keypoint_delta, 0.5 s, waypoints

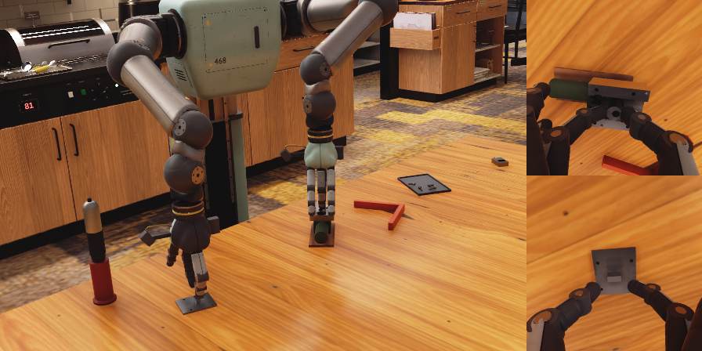R -171 616 1184, 0 100 0, -39 0 92, 30, tips 0 -25 145, 23 102 129, 0 23 147, -23 102 129. L 107 581 1522, -1 100 -4, 10 4 99, 12, tips 0 16 144, 23 -77 145, 0 -14 146, -23 -81 144. Base. Camera 660, -2 32 95, 100 6 0

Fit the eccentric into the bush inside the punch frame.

R499500500500499504504499496t500500500i500500500m500500500r500500500 L500500500501500505500500495t500502500i500498499m500497500r500499500 B500501500
